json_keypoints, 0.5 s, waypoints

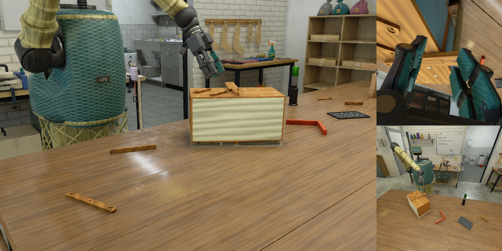R 602 262 228, 51 17 -84, -31 95 0, 45. Base. Camera 1514 -576 387, -75 59 -29, 62 79 -1
{"arm": {"points": [541.1, 241.7, 328.8, 612.6, 231.5, 227.7, 592.2, 292.8, 227.7]}, "base": [0.0, 0.0, 0.000]}

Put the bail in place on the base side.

{"arm": {"points": [600.1, 272.8, 354.6, 634.2, 234.8, 240.7, 640.7, 303.1, 240.5]}, "base": [-0.1, 0.0, 0.000]}
